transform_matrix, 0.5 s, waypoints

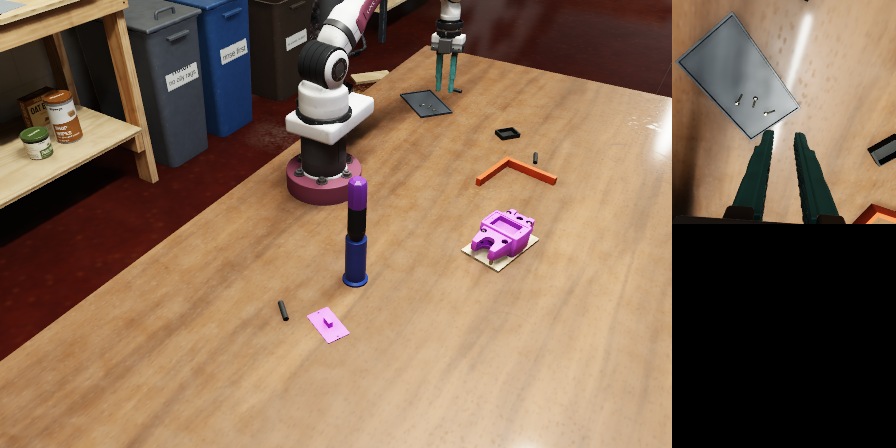R 86 467 840, 8 -9 -99, 99 16 6, 22. Camera 630 -968 1528, -42 68 -61, 85 53 0
matrix: -0.150 0.986 0.078 0.086 0.983 0.157 -0.094 0.467 -0.105 0.062 -0.993 0.840; gripper: 0.022

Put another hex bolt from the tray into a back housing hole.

matrix: 0.084 0.996 0.005 0.044 0.996 -0.084 -0.001 0.493 -0.001 0.005 -1.000 0.806
